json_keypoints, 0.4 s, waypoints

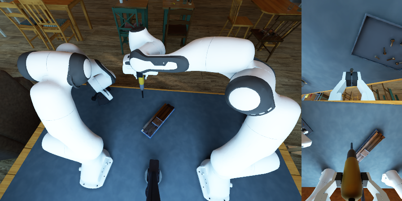R 481 118 353, -1 0 -100, 3 -100 0, 35. L 525 418 70, 0 -22 -97, 66 73 -17, 2. Camera -87 7 904, 58 5 -81, 9 -100 0
{"right": {"points": [482.2, 118.0, 473.4, 480.0, 145.0, 353.4, 481.9, 90.5, 353.4]}, "left": {"points": [525.8, 445.0, 186.6, 532.4, 426.0, 67.8, 518.0, 410.0, 71.6]}}

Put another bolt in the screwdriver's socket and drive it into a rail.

{"right": {"points": [482.3, 118.0, 474.4, 480.7, 127.8, 354.4, 481.3, 107.9, 354.4]}, "left": {"points": [516.1, 424.8, 187.1, 518.3, 379.5, 75.6, 512.9, 362.3, 84.3]}}
